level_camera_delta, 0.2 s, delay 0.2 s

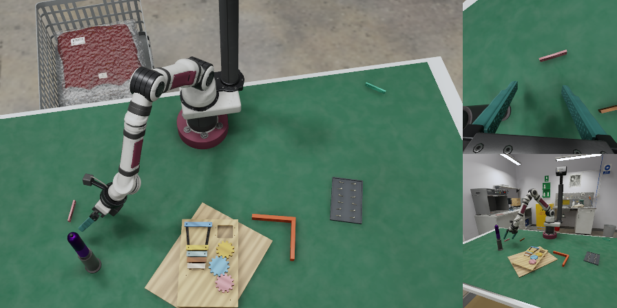R -422 1437 622, -57 82 -4, 37 30 88, 80. Camera 1504, -1 87 50, 100 1 0

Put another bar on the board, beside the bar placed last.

R457506525523487517500
